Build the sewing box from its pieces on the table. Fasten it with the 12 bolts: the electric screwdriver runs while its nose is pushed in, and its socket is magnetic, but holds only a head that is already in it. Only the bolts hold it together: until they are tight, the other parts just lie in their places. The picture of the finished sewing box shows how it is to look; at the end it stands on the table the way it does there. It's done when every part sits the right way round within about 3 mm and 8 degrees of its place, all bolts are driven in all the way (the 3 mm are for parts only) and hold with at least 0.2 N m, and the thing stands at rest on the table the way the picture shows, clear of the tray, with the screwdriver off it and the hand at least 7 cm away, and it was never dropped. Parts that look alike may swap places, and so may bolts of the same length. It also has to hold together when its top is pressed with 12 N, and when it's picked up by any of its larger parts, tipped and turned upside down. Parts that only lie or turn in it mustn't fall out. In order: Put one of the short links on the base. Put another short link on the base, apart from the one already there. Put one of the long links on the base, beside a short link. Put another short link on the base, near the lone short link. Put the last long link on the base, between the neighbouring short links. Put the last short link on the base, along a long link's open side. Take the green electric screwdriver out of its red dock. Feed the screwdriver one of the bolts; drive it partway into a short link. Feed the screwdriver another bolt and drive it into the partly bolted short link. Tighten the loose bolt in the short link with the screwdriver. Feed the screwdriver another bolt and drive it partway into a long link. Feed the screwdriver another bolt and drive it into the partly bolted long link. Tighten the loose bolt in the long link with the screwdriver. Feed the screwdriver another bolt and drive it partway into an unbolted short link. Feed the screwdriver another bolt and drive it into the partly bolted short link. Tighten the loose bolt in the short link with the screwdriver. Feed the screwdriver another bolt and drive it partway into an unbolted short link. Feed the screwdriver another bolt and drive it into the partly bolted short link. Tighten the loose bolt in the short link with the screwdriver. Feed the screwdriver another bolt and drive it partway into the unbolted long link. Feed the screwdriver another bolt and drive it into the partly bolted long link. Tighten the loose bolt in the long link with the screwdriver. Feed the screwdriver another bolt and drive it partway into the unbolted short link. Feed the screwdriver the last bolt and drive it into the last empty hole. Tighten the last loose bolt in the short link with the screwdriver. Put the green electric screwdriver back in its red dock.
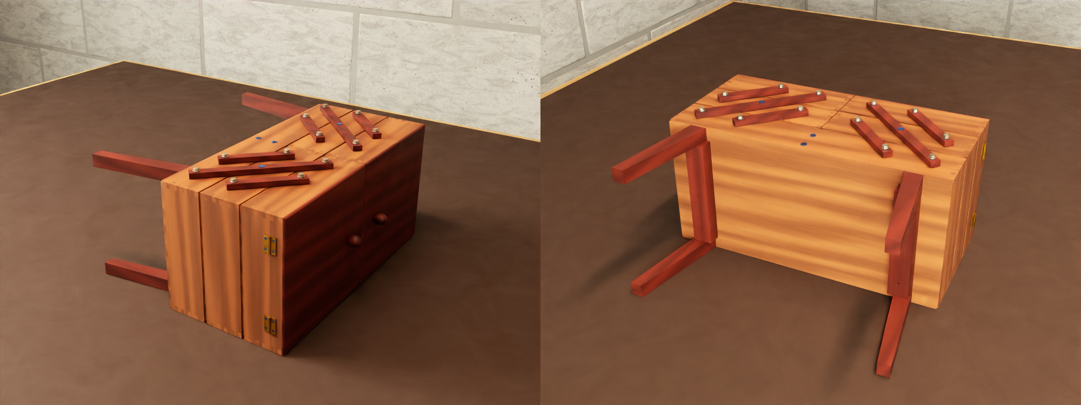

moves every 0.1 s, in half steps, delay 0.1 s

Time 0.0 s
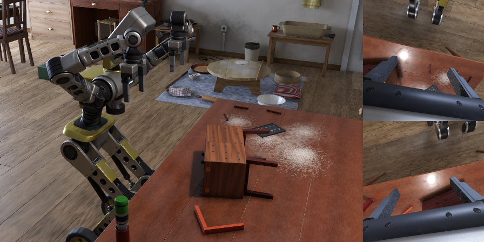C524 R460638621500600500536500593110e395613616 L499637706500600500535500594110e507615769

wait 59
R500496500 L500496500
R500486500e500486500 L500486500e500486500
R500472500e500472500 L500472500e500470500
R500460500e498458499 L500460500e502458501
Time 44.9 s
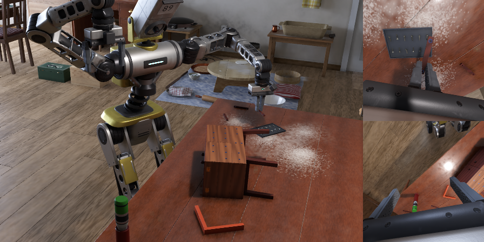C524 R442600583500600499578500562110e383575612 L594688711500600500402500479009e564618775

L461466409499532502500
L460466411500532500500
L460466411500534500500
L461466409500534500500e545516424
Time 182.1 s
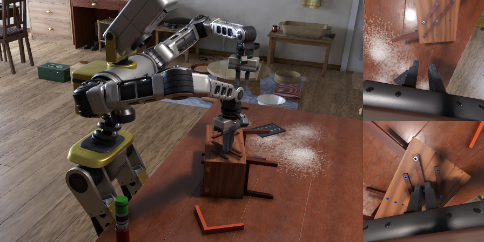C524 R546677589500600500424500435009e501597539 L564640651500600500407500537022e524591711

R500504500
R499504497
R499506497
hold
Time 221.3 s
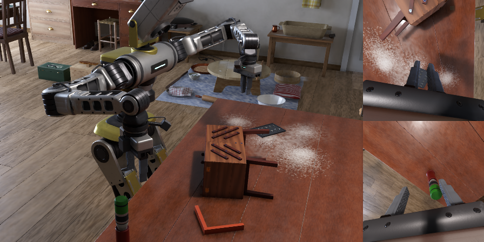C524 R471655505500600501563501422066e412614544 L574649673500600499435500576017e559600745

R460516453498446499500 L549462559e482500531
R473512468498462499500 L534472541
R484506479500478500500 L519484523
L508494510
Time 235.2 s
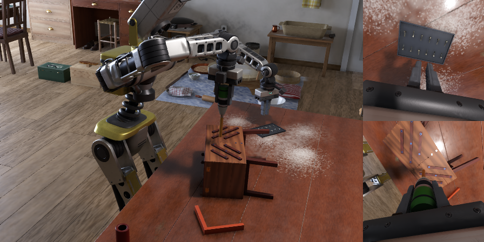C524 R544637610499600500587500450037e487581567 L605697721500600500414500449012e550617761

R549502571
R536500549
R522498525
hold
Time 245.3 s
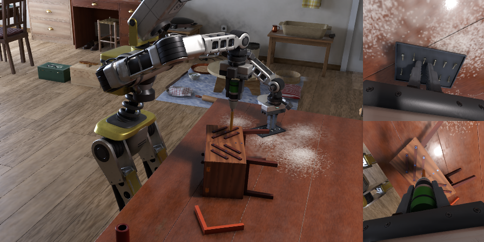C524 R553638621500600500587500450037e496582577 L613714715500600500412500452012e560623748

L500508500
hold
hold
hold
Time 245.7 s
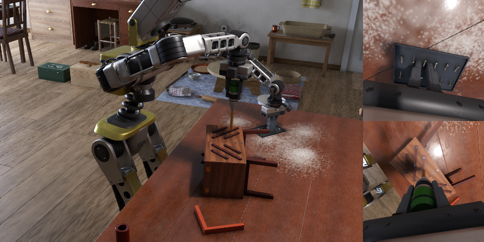C524 R553638621500600500587500450037e496582577 L613715715500600500412500452012e560623747

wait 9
L500498500500500500488
hold
hold
hold
hold
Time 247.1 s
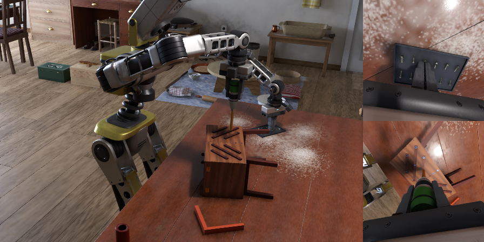C524 R553638621500600500587500450037e496582577 L613715715500600500412500452002e560623747

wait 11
R501496503 L500496500
R503492507504500498500 L500490500
R505488515511500493500 L498480496500502500500
R507488523519500488500 L490466489500510500500
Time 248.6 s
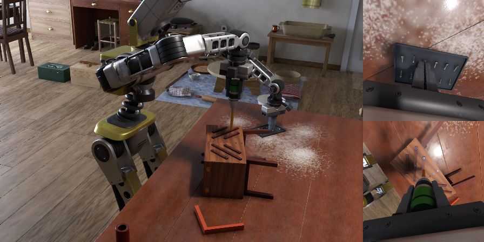C524 R553637622501600502587500450037e495582576 L613713715500600500412500452002e560622748

R510488534525500485500 L481454477500522500500
R513488540528500484500 L470446464500536500500
R514488543531500483500 L460444453497544501500
R512490542531500483500 L453444451493548500500
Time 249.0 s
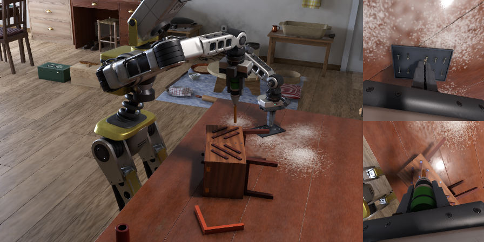C524 R556635630512597521587500450037e494586571 L609703709500600500405500470002e558618752

R514492543529500482500 L449444449487548499500e483482525
R515494546529500482500 L450444443477546500500
R514496543526500483500 L451448438468540502500
R511502539524500487500 L448454439462534505500
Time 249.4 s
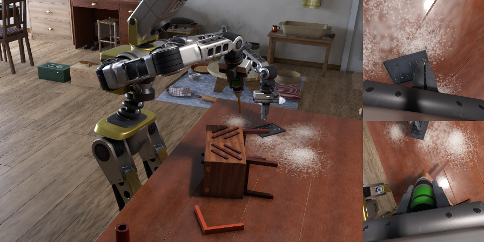C524 R558634639524588541587500450037e493590567 L598691697499599487400500505002e553616758

R510508534518500490500 L446454438455530508500
R508512526 L445454437453530512500
R506512517504500498500 L446450438451530515500
R504508509 L449448437453530516500
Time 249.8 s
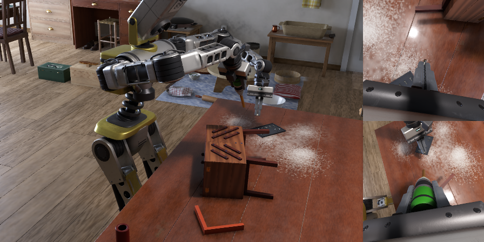C524 R561636646529582550587500450037e495594567 L586681683487590458404499528002e549617762

R501506503 L451452438456528518500
L452460444462524517500
L458470454470518515500
L469480463482512510500
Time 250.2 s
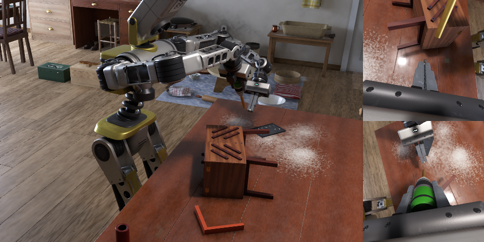C524 R561637647529581551587500450037e495594567 L576671671467571437411500546002e551618760

L481490473491506504500
L491498483
L495500492
L499498497
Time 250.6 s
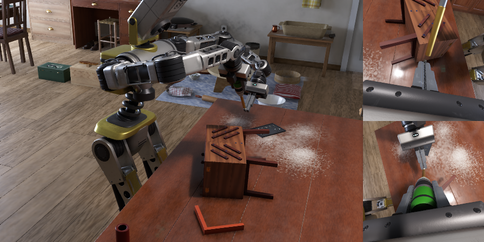C524 R561637647529581550587500450037e495594567 L573670666463566434413500550002e552618759

L500498500
hold
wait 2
R500496500 L500498500
hold
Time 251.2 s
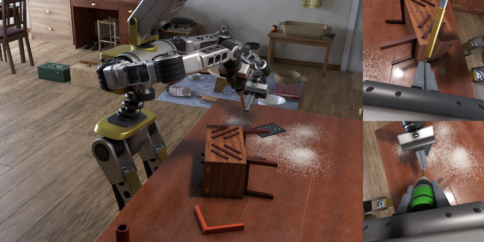C524 R561637647529581550587500450037e495594567 L573669666463566434413500550002e552618759

Re496510507 Le500510500
Re496518507 Le499520502
L500502500
R500496500 Le500514500
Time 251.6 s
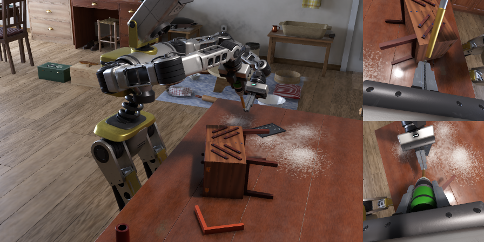C524 R561637647529581550587500450037e494597568 L573669666463566435413500550002e552621759

hold
hold
hold
hold
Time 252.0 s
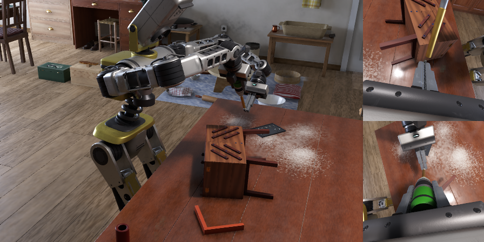C524 R561637647529581550587500450037e494597568 L573669665463566434413500550002e552622759

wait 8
R500498500
R503500502
R505504503
R507508504
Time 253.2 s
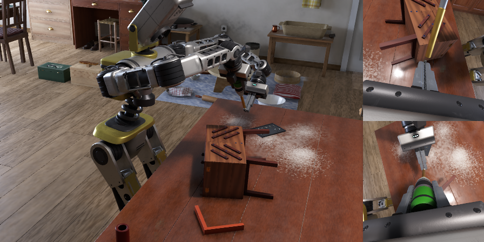C524 R561637647529581550587500450037e495598568 L573669665463566434413500550002e552622759

R507510504
R506510506
R503508507
R502510508
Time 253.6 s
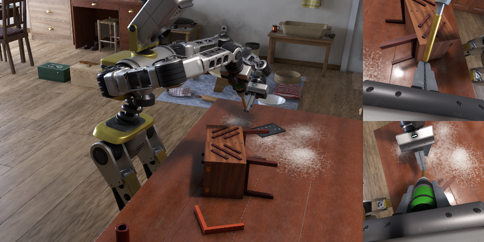C524 R563639648529581550587500450037e496598569 L573670666463566435413500549002e552622759

R504512509
R504512509
R505510508
hold
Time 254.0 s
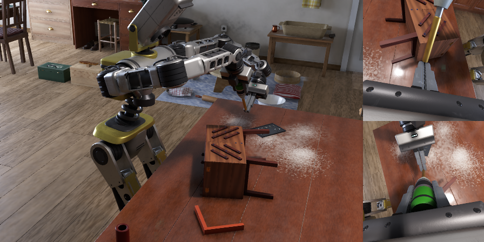C524 R563641649529582550587500450037e497599570 L573670666463567435413500549001e551622759

L496492495
R501504503
R499500502
R498498499
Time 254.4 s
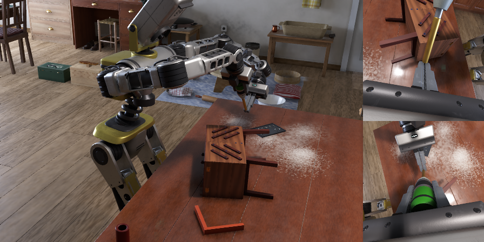C524 R563640649529581551587500450037e497599570 L573670666463567435413500549001e551622760

R498496496
R498496496
hold
hold
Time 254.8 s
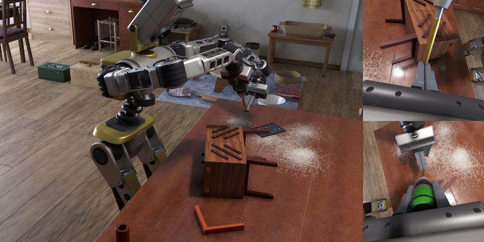C524 R563640648529581551587500450037e496599569 L573670666463566435413500549001e551622759

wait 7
R500498500
R502502501
R503506502
R504510505
R503510507
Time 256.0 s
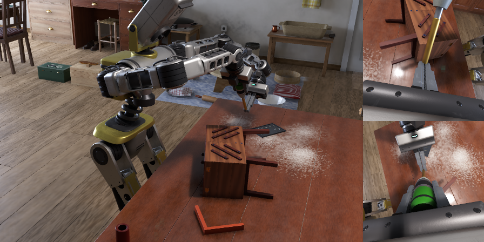C524 R563640649529581551587501450037e496599570 L573670666463566435413500549001e552622759

R502506504
R500502500
R498498499
R497496498
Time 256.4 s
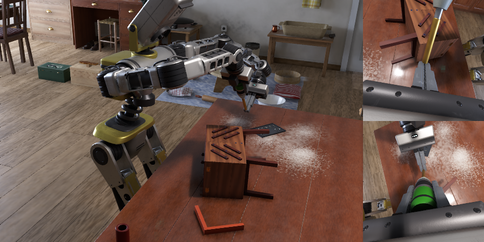C524 R563640649529581551587500450037e496599569 L573670666463566435413500550001e552622759

R498496499
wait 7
R500498500
R498496499
R497494498
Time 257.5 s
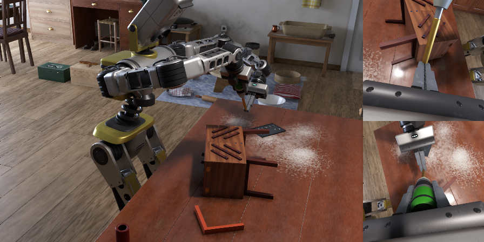C524 R563639648529581551587500450037e496599569 L573669666463566435413500550001e552622759

R497490493 L500500500499500502500
R496488491 L502500501496500502500
R496486491 L501504503492500505500
R497488493 L501504503489500507500
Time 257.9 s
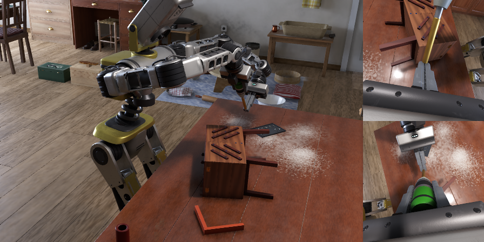C524 R562638647529581551587500450037e495598568 L573669665462564433413500550001e551622760

L501502498486500508500
L501500498490500506500
hold
hold
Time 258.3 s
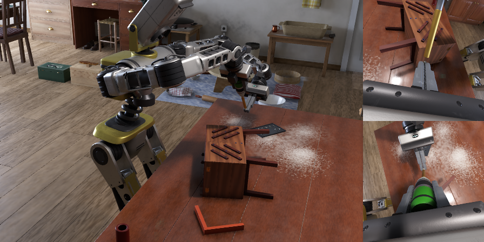C524 R562637647529581550587500450037e495598568 L573669665459556428413500550001e551624760

hold
hold
hold
L500500500
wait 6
R501502503
R502506504
R502508504
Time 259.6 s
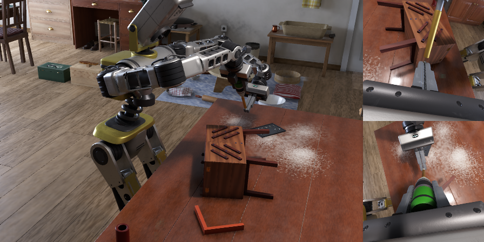C524 R562638647529581550587500450037e495598569 L573669665459556428413500550001e551624760

R501508505
R500508507
R503508507
R503510507
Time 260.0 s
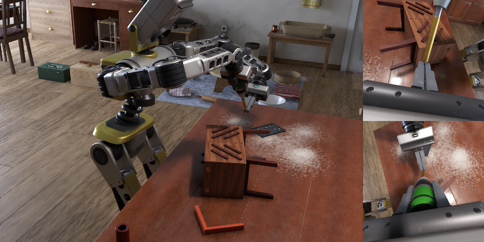C524 R563639648529581550587500450037e496599569 L573670665459557429413500550001e551624760

R503512507
R501512505
R501510505
hold
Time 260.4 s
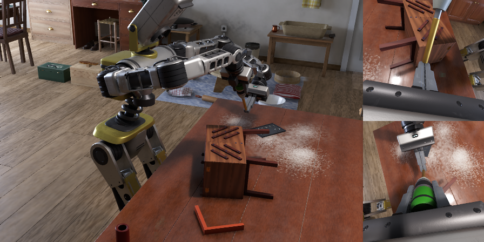C524 R563641649529581551587500450037e497599570 L573670666459557429413500550001e551624760

R501506503
R500502500
R498498499
R498496496
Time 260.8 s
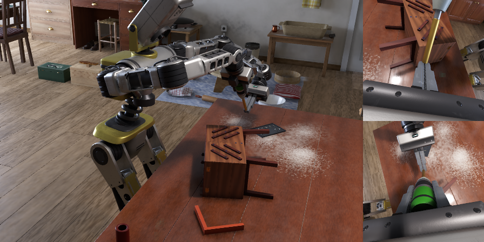C524 R563641649529581551587500450037e497599570 L573670666459557429413500550001e551624760

R498494496
hold
R498498499
hold
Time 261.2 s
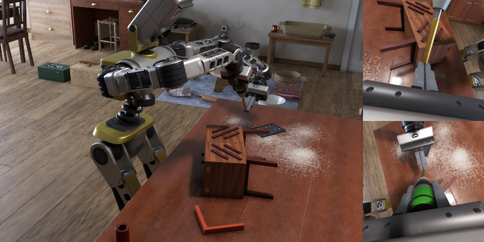C524 R563640648529581551587500450037e496599569 L573669665459556428413500550001e551624760

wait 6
R498498499
R499500502
R501502503
R501506505
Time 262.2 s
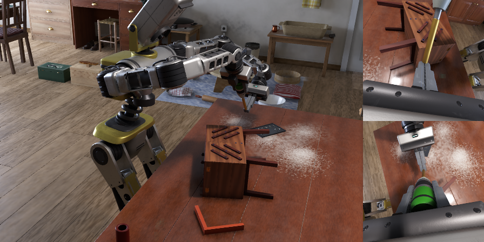C524 R563640648529581551587500450037e496599569 L573670665459556429413500550001e551624760

R503510507
hold
R500506500
R499502497
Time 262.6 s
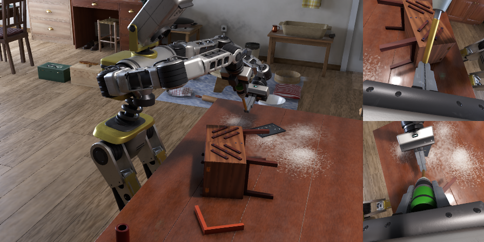C524 R563640649529581551587500450037e497599569 L573670666459557429413500550000e551624760

R498498496
R498498496
hold
hold
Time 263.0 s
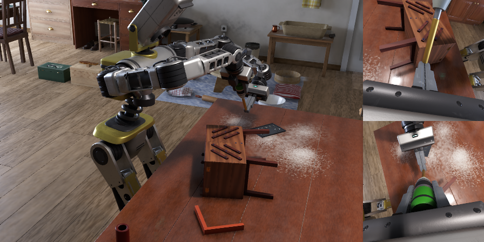C524 R563640648529581551587500450037e496599569 L573670665459557429413500550000e551624760

hold
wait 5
R498498499
R497496498
R496492495 L500498500497500501500
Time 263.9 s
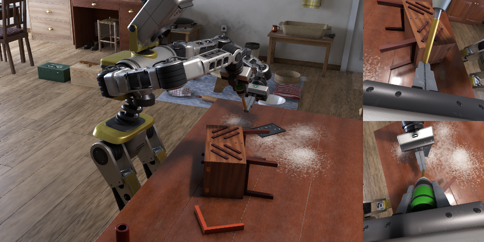C524 R563640648529581551587500450037e496599568 L573669665459556428413500550000e551624760

R495488492 L500500500496500502500
R495486492 L501502503491500507500
R496488495 L500502504485500510500
R498492499 L499502502485500510500
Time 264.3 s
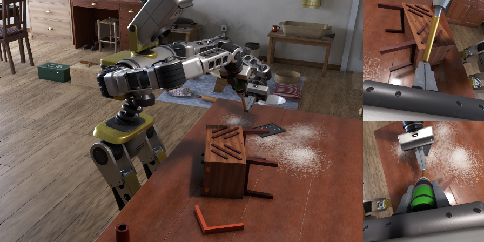C524 R562638647529581550587500450037e495598568 L573669665457551426413500550001e551625760

L498502499489500507500
L498502499493500503500
hold
hold
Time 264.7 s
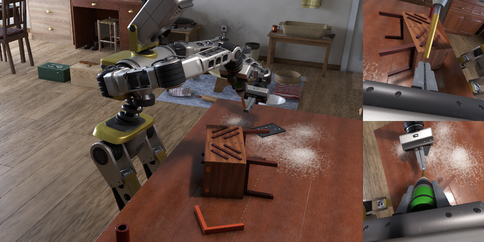C524 R562638647529581550587500450037e495598568 L572670665455544422413500550001e551626760

hold
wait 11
R501502503
R501506505
R502508508
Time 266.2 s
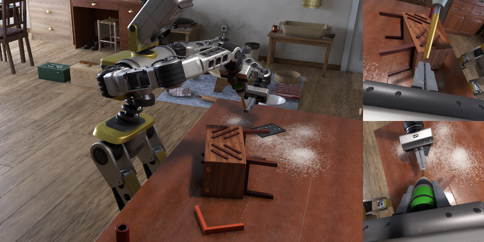C524 R562639647529581550587500450037e495599568 L572670665455544422413500550001e551626760

R502508508
R503508507 L500498500
R503508507
R503512507
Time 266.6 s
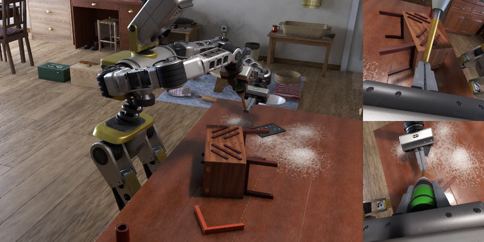C524 R563640649529581550587500450037e496599569 L573670665455545422413500550001e551625760

R503512507
R501512505 L498494496
R502510504
hold
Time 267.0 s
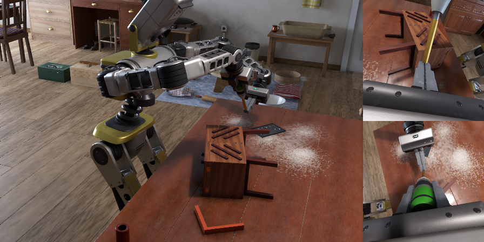C524 R563641649529581551587500450037e497600570 L573670666455545423413500550001e551625760

R499506502
R498502499
R498500496
R498498496
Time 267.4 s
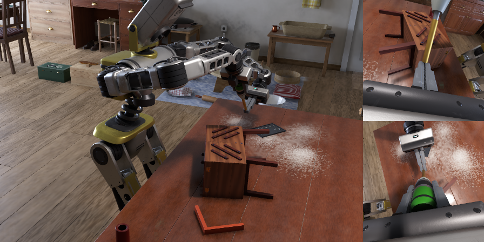C524 R563640649529581551587500450037e496600569 L573670666455545423413500550001e551625760

R498498496
hold
hold
hold
hold
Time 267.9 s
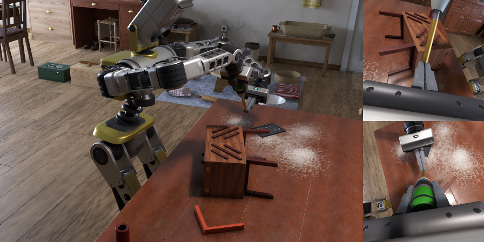C524 R563640648529581551587500450037e496599569 L572670665455544422413500550001e551625760

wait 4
R498500499
hold
R502502501
R502506504
R501510505
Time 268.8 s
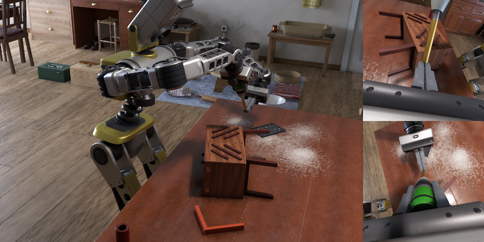C524 R563640648529581551587500450037e496600569 L572670665455544422413500550001e551625760

R501510505
R501506503
R500502500
R498498499
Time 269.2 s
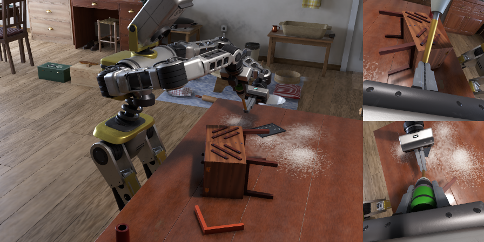C524 R563640649529581551587500450037e496600569 L573670665455545423413500550001e551625760

R497496498
R498498499
hold
hold
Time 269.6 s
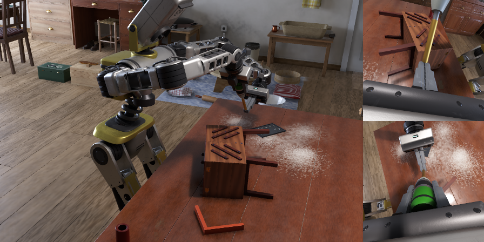C524 R563640648529581551587500450037e496599569 L572670665455544422413500550000e551625760

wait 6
R498498499
R498494496
R497490493
R495486492 L499502502503500499500
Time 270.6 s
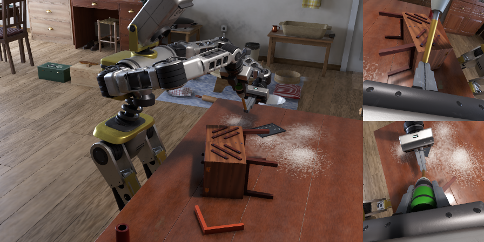C524 R562639648529581551587500450037e496599568 L572669665455544422413500550000e551625760

R494486494 L500504504509500496500
L500502504517500491500
R498494499 L501500503523500486500
L503500502526500483500
